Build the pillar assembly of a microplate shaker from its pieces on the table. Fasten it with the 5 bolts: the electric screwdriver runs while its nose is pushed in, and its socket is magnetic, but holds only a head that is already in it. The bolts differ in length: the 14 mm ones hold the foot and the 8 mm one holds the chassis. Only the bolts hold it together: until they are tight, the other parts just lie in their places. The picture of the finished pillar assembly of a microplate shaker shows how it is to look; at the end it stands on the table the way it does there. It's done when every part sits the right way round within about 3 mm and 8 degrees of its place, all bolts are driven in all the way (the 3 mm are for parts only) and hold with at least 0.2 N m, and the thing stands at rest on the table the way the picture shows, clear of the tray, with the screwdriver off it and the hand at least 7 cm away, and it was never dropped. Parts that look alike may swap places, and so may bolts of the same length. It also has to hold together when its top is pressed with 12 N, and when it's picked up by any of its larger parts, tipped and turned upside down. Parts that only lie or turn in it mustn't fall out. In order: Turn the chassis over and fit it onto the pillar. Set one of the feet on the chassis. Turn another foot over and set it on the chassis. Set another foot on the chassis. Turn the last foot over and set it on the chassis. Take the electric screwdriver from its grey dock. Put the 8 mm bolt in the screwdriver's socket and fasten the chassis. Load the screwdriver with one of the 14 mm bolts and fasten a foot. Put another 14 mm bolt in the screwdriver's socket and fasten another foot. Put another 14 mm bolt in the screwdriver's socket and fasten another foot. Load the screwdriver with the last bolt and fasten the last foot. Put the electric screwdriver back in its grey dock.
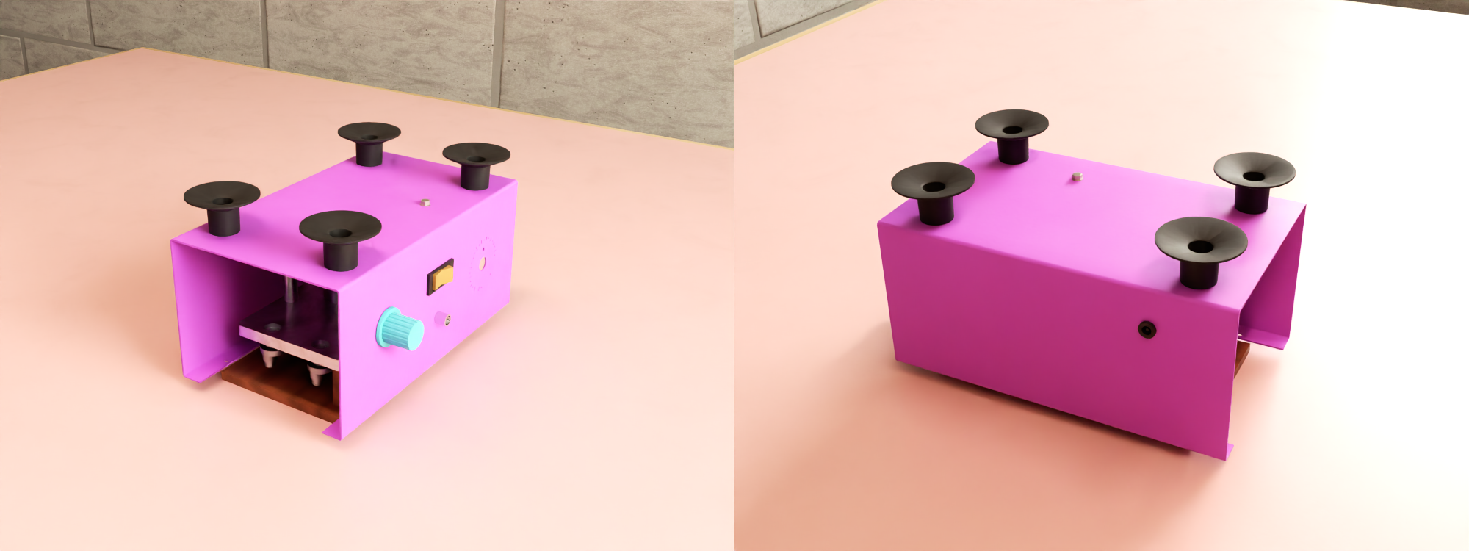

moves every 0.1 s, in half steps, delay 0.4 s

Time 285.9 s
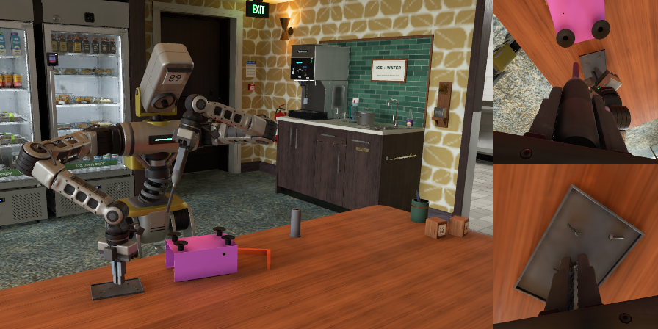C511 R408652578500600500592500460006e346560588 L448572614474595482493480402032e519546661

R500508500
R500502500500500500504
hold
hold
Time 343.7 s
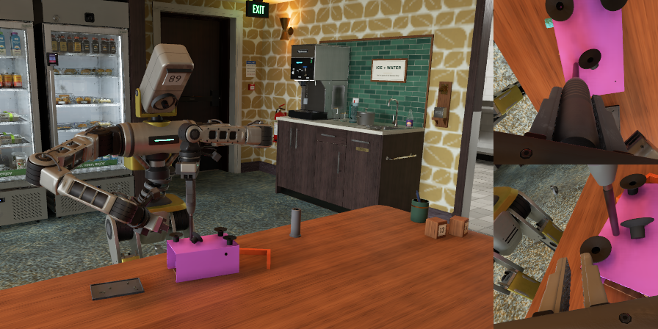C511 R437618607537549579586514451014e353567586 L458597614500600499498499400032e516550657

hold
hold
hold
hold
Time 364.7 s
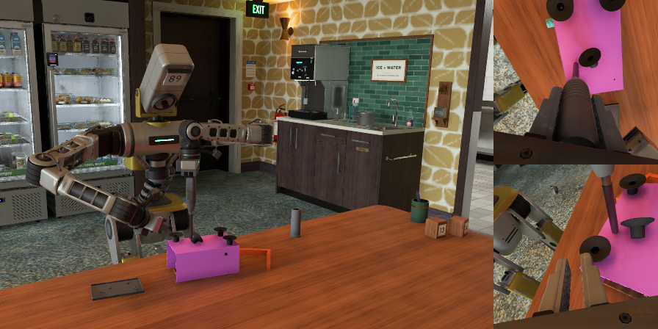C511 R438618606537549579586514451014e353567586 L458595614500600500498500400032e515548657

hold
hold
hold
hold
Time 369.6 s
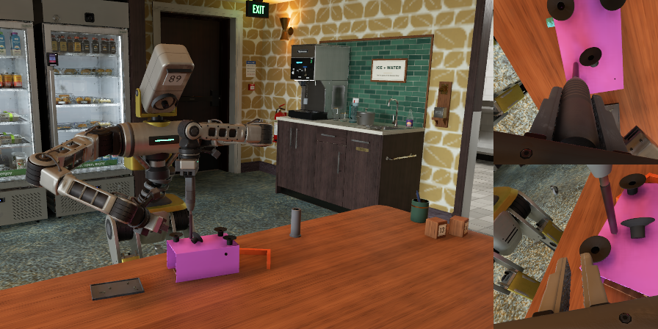C511 R438618606537549579586514451014e353567586 L458595614500600499498499400032e515548657

hold
hold
hold
hold
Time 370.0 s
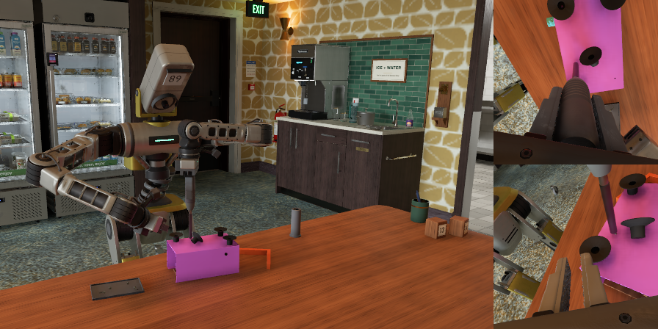C511 R438618606537549579586514451014e353567586 L458595614500600500498500400032e515548657

hold
hold
hold
hold
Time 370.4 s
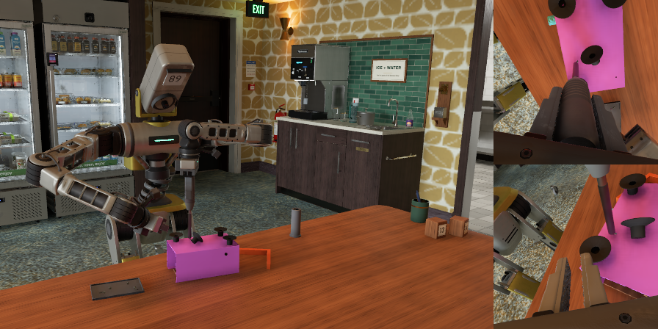C511 R437618606537549579586514451014e353567586 L457595614499600500498500400032e515548657

hold
hold
hold
hold
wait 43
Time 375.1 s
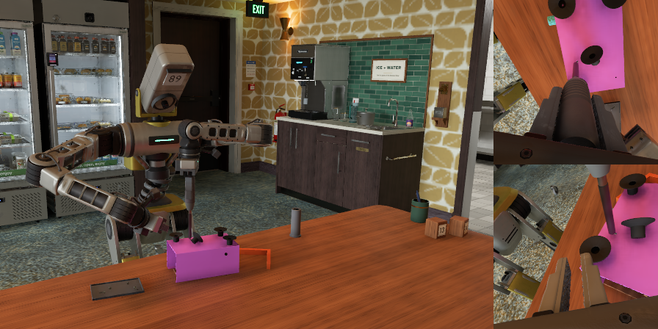C511 R437618606537549579586514451014e353567586 L457595614499600500498500400032e515548657

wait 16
L501500498
L504500498
L504500498
L504500498
L504500498
L505500497
hold
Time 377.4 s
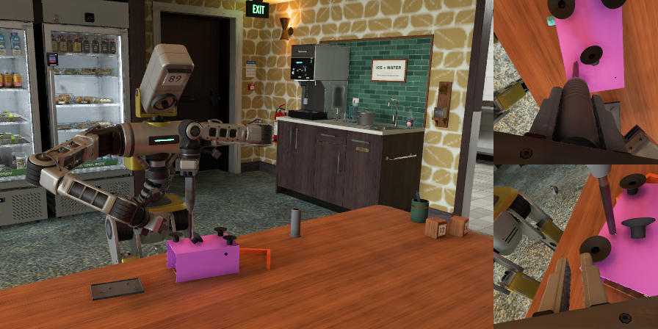C511 R437618606537549579586514451014e353567586 L458595614498600500498500400032e515548657

hold
hold
hold
hold
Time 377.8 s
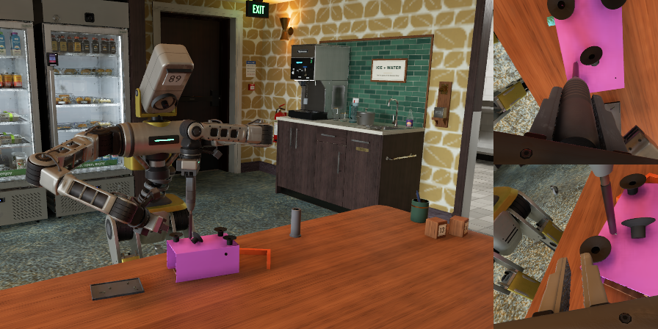C511 R437618607537549579586514451014e353567586 L458595614498600501498501400032e516549658

hold
hold
hold
hold
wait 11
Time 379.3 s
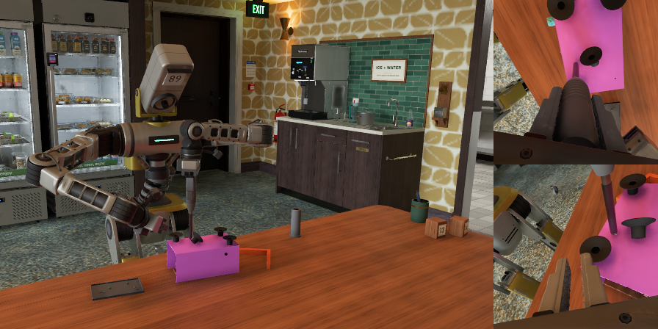C511 R437618607537549579586514451014e353567586 L458595614498600501498501400032e516549658

hold
hold
hold
hold
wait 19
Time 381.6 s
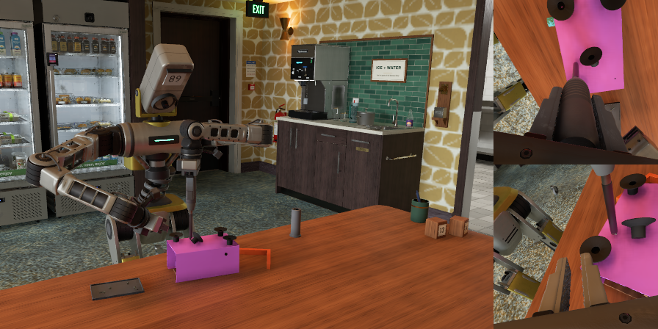C511 R437618607537549579586514451014e353567586 L458595614498600501498501400032e516549657

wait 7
L497500500
L497498500
L497496500
L499490502
L499486502
L500480500
L500474497
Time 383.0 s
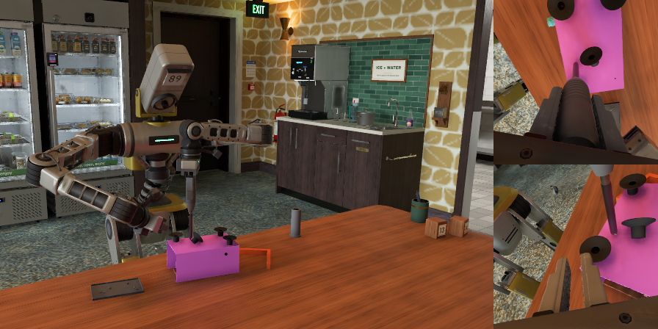C511 R437618607537549579586514451014e353567586 L458595614498600501498501400032e515548657

L498468499
L500466500
L500472500
hold
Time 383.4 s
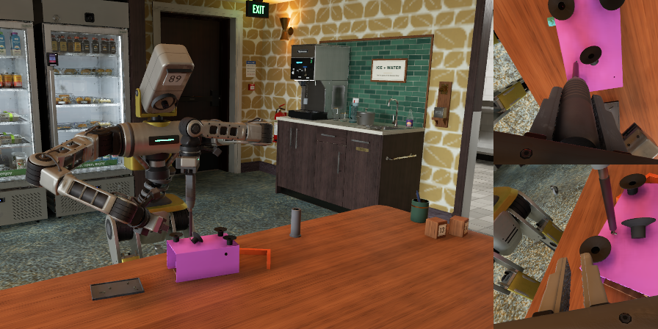C511 R437618606537549579586514451014e353567586 L458592614499600500498500400032e515547657

hold
hold
hold
hold
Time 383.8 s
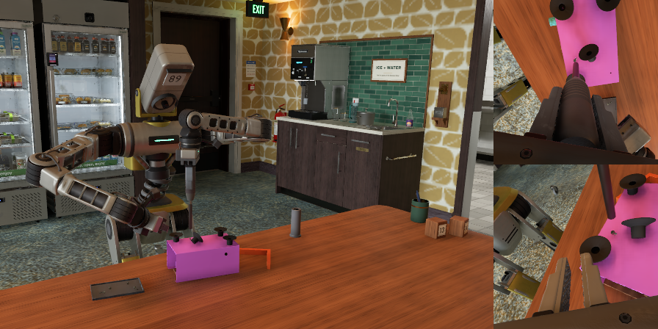C511 R437618606537549579586514451014e353567586 L458586614499600500498500400032e514544657

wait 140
R500500500500500500504
R504500501496502502500 L507492501497500500500
R513500503489502507506 L517484501493500499500
R520498503480504512500 L529476502489500501500
R528498504475506516506 L539470502486500502500
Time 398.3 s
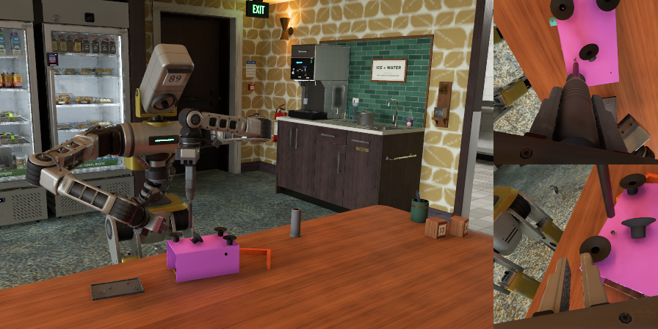C511 R437618606537549579586514451014e353567586 L458586614499600500498500400032e514544657

R530498503474508517500 L546466503482500501500
R532498505472506516506 L549464503482500501500
R530498503472506516500 L549462503482500501500
R532496502472506516506e543452493 L547460501482500501500
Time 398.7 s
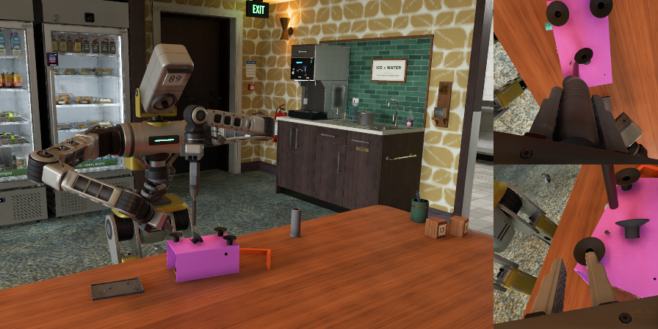C511 R441618607535559573584514447029e354565586 L462582614498600494498494400032e517543660

R529496502471508518500 L548458500482500501500e531498545
R529498502471508518506 L551460499482500501500
R526498503474506517500 L551460499482500501500
R527494501472506516506e561446507 L548456500479500501500
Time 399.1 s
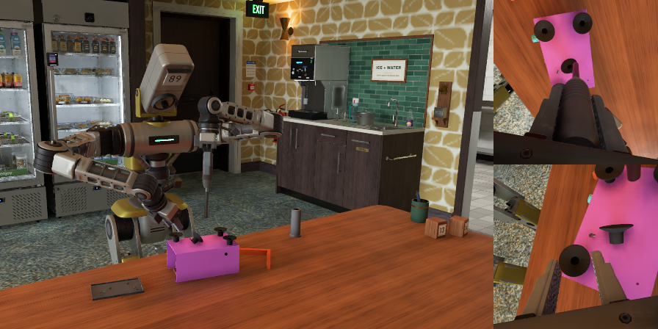C511 R447617607531574559580513441036e360557584 L471576614497598482498482402032e526541669

R526494503471508518500 L549460503479500501500
R527494501471508518506 L550462504482500501500
R527494501471506518500 L550462501482500501500
R526492500472506516505 L548464500482500501500
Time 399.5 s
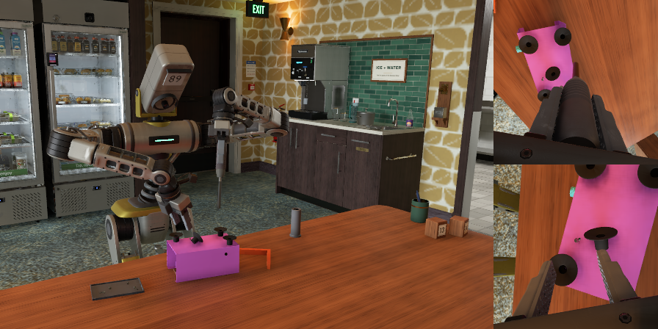C511 R454616608522590538575510434053e371548583 L484566614496594467498467406032e532541679

R526492500475506516500 L544468502483500502500
R524492501478506516500 L536472503486500502500
R519496502481504511500 L527478501490500500500
R512496501487502507500 L519484502493500499500
